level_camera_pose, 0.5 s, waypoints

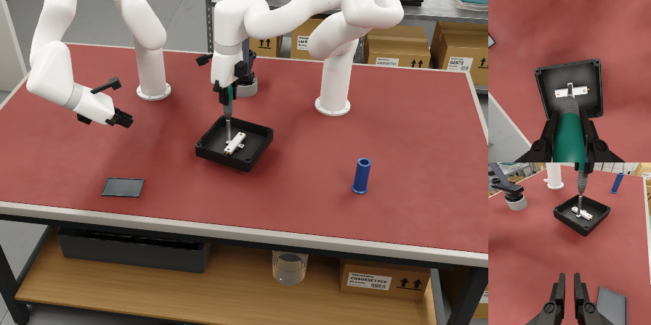R -356 936 1310, 74 64 22, 29 0 -96, 12. L -48 883 1361, -3 100 1, 57 1 82, 30. Camera 1869, 0 64 76, 100 0 0
R411734577574564522529500404012 L488721590497600501557501582030

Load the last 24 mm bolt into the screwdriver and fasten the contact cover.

L488722590497600500557501582000
